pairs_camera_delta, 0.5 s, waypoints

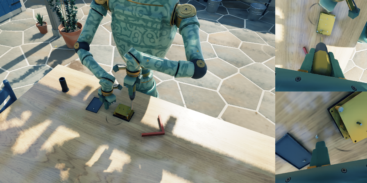R -191 97 1214, -12 74 66, 71 52 -46, 0. L -27 -5 1017, -5 68 73, 40 -65 64, 31. Base. Camera 983, 3 -69 -72

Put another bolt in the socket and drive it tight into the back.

R: position x=+1 y=+9 z=+12 rotation rx=-0.1 ry=+0.0 rz=-0.1 | L: position x=+0 y=-1 z=-1 grip=-31 | base forward=+0 left=+0 turn_left=+0.0
